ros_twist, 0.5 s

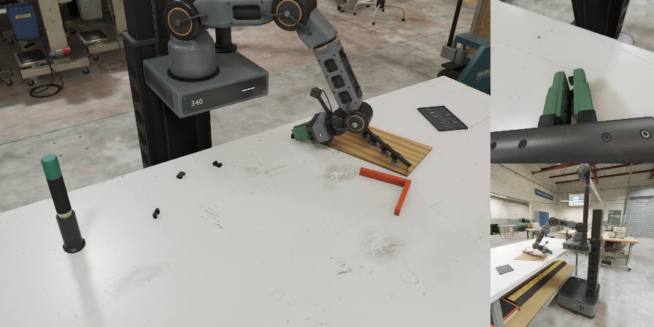R 334 204 26, -71 -52 -47, -59 81 0, 8. Base. Camera 1289 -524 732, -72 41 -57, 50 87 -1

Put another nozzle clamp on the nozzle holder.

twist: {linear: {x: 0.000, y: 0.000, z: 0.021}, angular: {x: 0.00, y: 0.00, z: 0.00}}
gripper: {position: 0.000}
cmd_vel: {linear: {x: 0.000, y: 0.000}, angular: {z: 0.000}}
